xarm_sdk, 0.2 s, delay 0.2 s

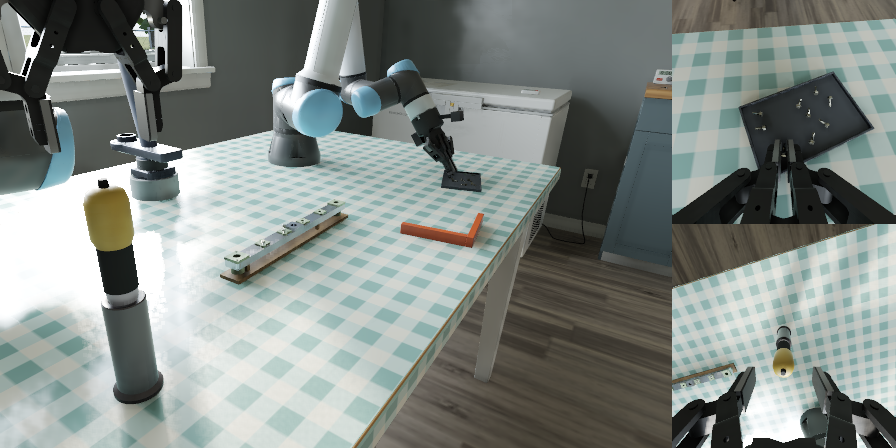R 508 -393 277, -1 0 -100, -26 -97 0, 63. L 468 560 30, 60 -6 -80, -10 -99 0, 6. Camera 843 -585 342, -49 78 -39, 84 54 3
right.set_servo_cartesian([507.7, -392.5, 276.5, -179.9, 0.3, -15.2])
right.set_gripper_position(622)
left.set_servo_cartesian([467.8, 560.3, 29.9, 180.0, -37.2, -5.9])
left.set_gripper_position(62)

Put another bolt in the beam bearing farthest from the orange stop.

right.set_servo_cartesian([507.7, -392.6, 276.5, -179.8, 0.5, -15.2])
left.set_servo_cartesian([468.6, 559.7, 35.1, 180.0, -37.2, -5.9])
left.set_gripper_position(52)
